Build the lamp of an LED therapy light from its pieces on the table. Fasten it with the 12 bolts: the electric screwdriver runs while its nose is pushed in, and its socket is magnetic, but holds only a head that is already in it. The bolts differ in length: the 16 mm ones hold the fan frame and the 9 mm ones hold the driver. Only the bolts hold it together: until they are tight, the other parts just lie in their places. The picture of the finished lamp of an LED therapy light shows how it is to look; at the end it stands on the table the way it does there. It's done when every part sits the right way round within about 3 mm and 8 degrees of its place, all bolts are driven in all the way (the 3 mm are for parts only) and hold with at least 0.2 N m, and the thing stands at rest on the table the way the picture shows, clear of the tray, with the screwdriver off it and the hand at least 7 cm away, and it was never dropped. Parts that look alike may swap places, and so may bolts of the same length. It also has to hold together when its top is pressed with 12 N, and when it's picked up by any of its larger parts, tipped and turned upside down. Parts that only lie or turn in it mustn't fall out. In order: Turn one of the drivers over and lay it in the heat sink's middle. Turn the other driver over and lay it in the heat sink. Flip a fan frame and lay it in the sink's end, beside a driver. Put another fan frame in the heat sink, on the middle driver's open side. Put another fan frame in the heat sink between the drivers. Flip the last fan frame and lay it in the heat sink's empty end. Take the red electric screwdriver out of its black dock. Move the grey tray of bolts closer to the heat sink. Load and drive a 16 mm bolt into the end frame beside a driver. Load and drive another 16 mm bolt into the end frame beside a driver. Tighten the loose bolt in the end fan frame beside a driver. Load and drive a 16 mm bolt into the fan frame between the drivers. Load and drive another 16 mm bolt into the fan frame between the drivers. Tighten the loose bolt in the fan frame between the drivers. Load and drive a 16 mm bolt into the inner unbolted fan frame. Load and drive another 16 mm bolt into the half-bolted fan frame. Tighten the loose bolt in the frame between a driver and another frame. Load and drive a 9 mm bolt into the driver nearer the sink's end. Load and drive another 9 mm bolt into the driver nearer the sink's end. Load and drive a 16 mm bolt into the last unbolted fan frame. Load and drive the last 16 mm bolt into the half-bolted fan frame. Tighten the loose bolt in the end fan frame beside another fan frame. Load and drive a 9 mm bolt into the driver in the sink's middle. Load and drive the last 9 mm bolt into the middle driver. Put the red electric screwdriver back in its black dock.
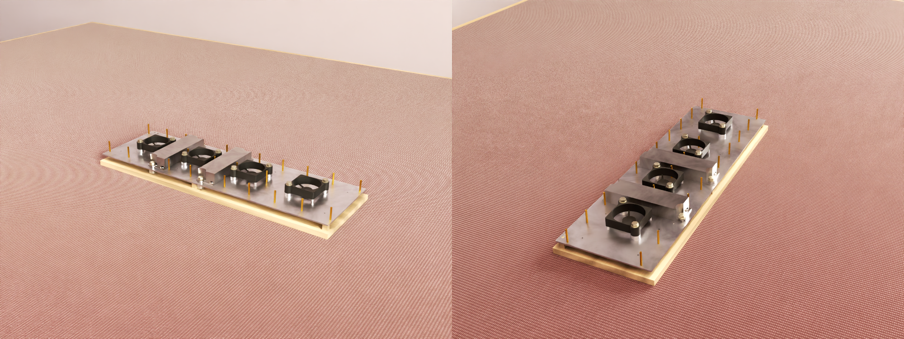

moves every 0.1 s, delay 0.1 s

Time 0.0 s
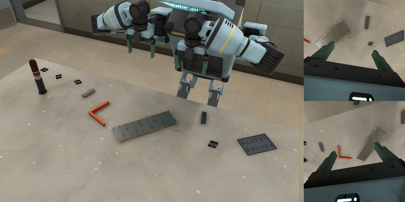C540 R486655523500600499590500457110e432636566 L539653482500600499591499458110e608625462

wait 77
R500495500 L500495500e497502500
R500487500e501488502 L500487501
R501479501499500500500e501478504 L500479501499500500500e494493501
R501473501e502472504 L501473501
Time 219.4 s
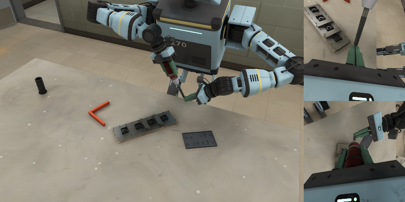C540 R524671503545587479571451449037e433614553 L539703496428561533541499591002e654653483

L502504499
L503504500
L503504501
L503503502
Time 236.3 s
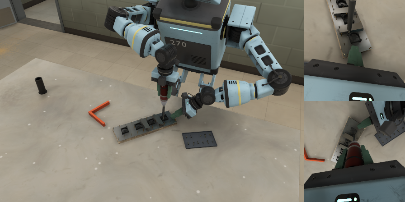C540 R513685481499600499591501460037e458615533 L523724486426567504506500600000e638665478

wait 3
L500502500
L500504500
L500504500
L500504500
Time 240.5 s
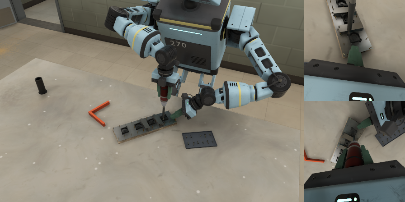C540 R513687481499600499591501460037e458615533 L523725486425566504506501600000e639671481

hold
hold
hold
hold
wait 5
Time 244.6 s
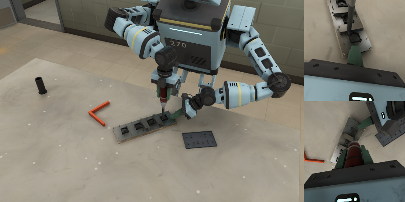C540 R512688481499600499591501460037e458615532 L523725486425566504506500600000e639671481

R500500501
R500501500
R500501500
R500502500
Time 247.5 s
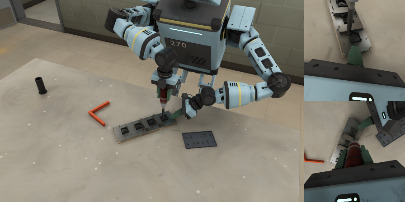C540 R512689480499600500591501460037e458616532 L523725486425566504506500600000e639671481

R500500499
R500500500
R500501500
hold
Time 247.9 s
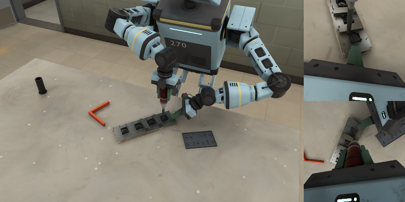C540 R512689480499600499591501460037e458616532 L523725486425566504506501600000e639671481

R500501500
hold
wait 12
R500502500
R500503500
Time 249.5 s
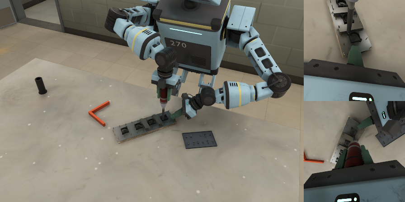C540 R512689481499600499591501460037e458616532 L523725486425566504506501600000e639671481

hold
R500503500
hold
R500503499
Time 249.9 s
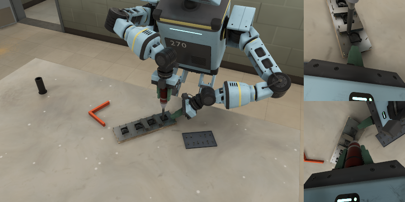C540 R512690481499600499591501460037e458616532 L523725486425566504506501600000e639671481

R500503499
hold
R500504500
hold
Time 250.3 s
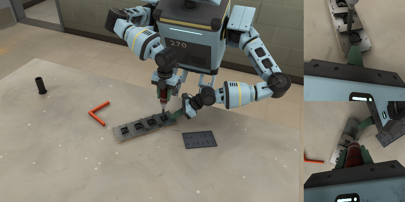C540 R512690481499600499591501460037e458617532 L523725486425566504506501600000e639671481

hold
hold
hold
hold
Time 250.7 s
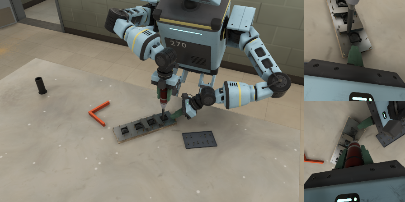C540 R512690481499600499591501460037e458617532 L523725486425566504506501600000e639671481

R500504499
hold
hold
hold
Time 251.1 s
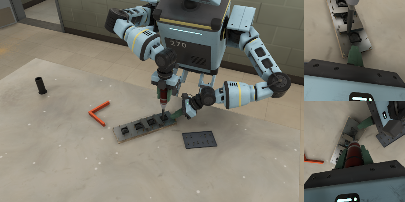C540 R512690481499600499591501460037e458617532 L523725486425566504506501600000e639671481

hold
hold
hold
R500504500
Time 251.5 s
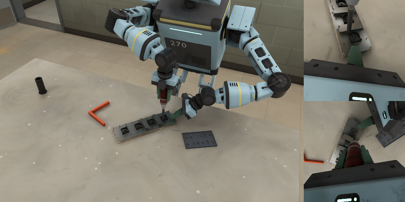C540 R512690481499600499591501460037e458617532 L523725486425566504506501600000e639671481

hold
hold
hold
hold
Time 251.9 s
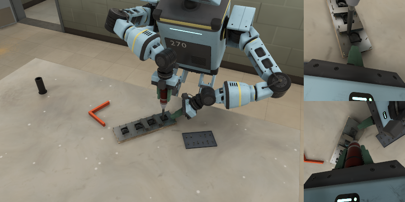C540 R512690481499600499592501460037e458617532 L523725486425566504506501600000e639671481

Re486551497
hold
R498503499
L500503499
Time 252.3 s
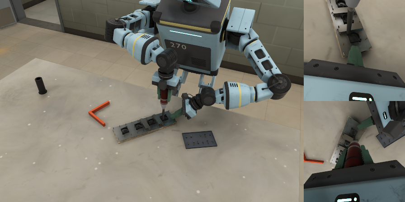C540 R513690481499600499592501460037e454629531 L523725486425566504506500600000e640673480

L500503500
hold
L501504500
hold
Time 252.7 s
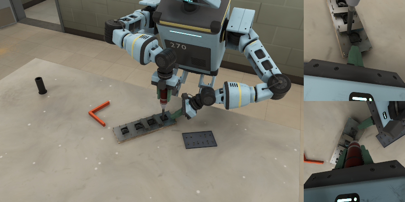C540 R512691481499600499591501460037e454629531 L523725486425567504506501600000e640673480

hold
hold
R500501499
R500499499
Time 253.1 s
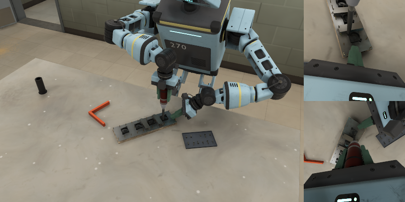C540 R512691481499600499591501460037e454629531 L523725486425566504506501600000e640673481

R499498500
R499496500
R499494500
R500492499
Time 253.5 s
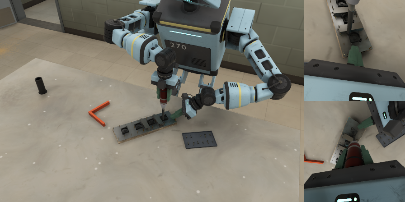C540 R512690481499600499591500460037e454629531 L523725486425566504506500600000e640673481

R501492499
R501492500
R500492500
R500492500
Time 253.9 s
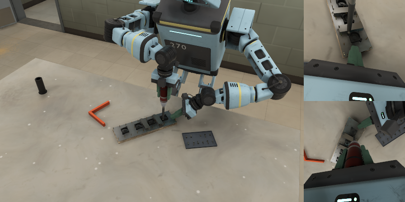C540 R512687481499600499591501460037e454627531 L523725486425566504506501600000e640673481

hold
hold
R500499499
hold
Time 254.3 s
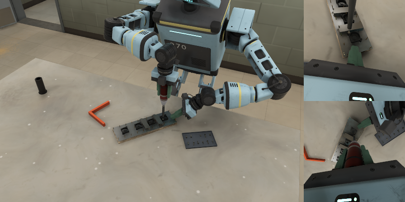C540 R512685481499600499591501459037e454627532 L523725486425566504506501600000e640673481

hold
R500499500
hold
hold
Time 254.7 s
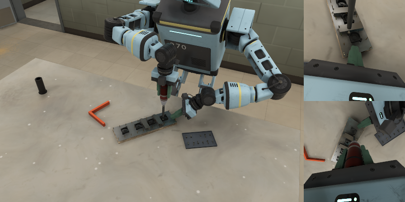C540 R512685481499600499591501460037e454627531 L523725486425566504506501600000e640673481

hold
hold
hold
hold
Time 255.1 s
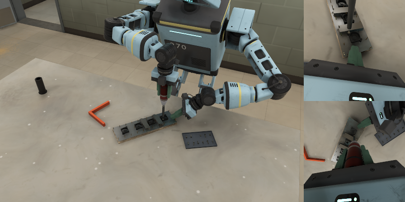C540 R512685481499600499591501459037e454627531 L523725486425566504506501600000e640673481

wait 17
L501503500
R500496500 L502494500
R501492500 L505484499499500498514
R501488502499500499500 L511477495496503497510
R502486504499501498500 L519480491492508494500
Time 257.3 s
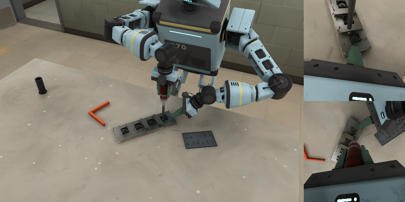C540 R513683481499600499591500459037e454625532 L525721486427568504507502600011e642669480

R505488510498502494500 L523489486485515489500
R508492515497503491500 L525498482480521485500
R509493519496505488500 L526502480479525483500
R510491522495505486500 L527502479481527482500e496475492
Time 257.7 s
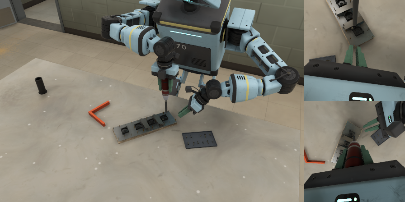C540 R515679485509599495589489456037e447626536 L535717479441580503533521592010e644658477

R511490523495505486500 L527502478482528482500
R511491521496505487500 L527502478484530482500
R510492519497504488500e482504515 L527502478486531481500
R509492517497503488500 L527502478488531481500e490485494
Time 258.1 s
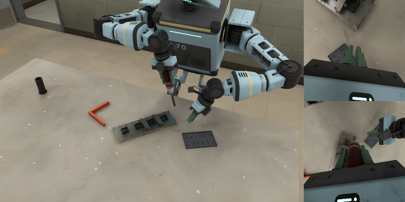C540 R520675495528595486582469451037e438628544 L547718470465594501574527562010e641650474

R507492515497503490500 L527501478491532482500
R506493513498503492500 L526499477493532482500
R505497511499502493500 L524507482496528484500
R504496508499501494500 L518512485497522487500
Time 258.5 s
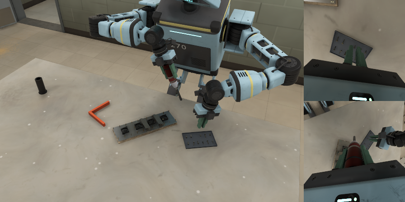C540 R523673501540590481574456449037e432630549 L558718460491600499598509518010e637646472

R503496506499501496500 L511513491498513492500
R502497504499501497500 L503510497
L501507500
R500499501 L500505501500500500500
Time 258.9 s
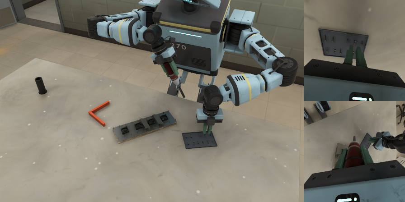C540 R524672503545587479571451449037e431631550 L562723457500600498600500501010e635647472

hold
L499502500
hold
hold
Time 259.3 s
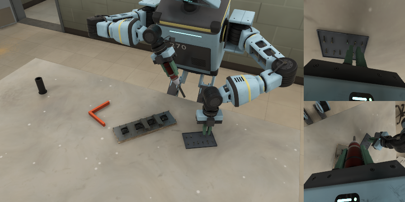C540 R524672503545587479571451449037e431631550 L562724457500600498600500501010e635648472

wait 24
L500502500500501500500
L501504500501503500500
L501506499501504500500
L500506499501503500500
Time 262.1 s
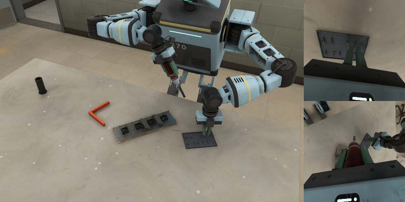C540 R524672503545587479571451449037e431631550 L562725457500600499600500498010e635648472

L500505500
L500505500500501500500
L500505500
L500505501
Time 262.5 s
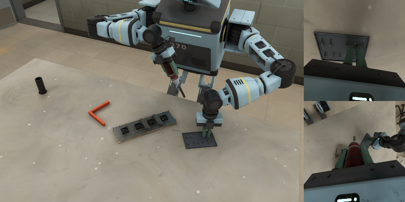C540 R524672503545587479571451449037e431631550 L562728457500600500600500496010e634649472

L500505501
L500505500
L500503499
L500501500
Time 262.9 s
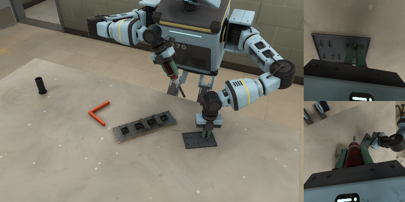C540 R524672503545587479571451449037e431631550 L562730457500600500600500496010e634650472

L500500500
hold
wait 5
L500500500500500500490
hold
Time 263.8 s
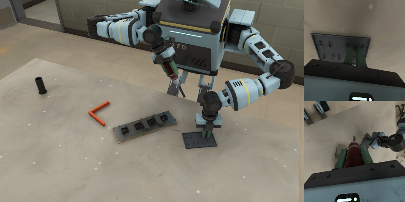C540 R524672503545587479571451449037e431631550 L562730457500600499600500496008e634650472

hold
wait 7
L500499500
L500492500
L500483500
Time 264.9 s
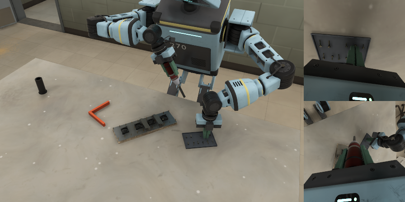C540 R524672503545587479571451449037e431631550 L562729457500600500600500496002e634650472

L499473502501498501500
L498469506502495503500
L494478515506486509500
L490489526510477515500
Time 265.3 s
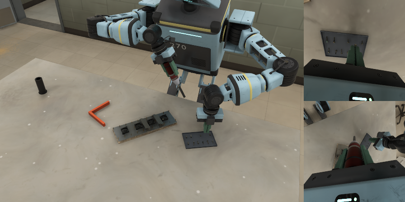C540 R524672503545587479571451449037e431631550 L561718458496600501600504502002e638646473

L489495531513473517500
L488495532515473517500
L488496532518473517500e525507514
L488495532519474516500
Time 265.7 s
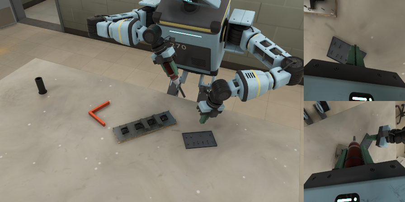C540 R524672503545587479571451449037e431631550 L556715472469594514587522543002e649650478

L488494531521475515500
L489493531523477514500
L489494531525478513500
L488494530525480512500
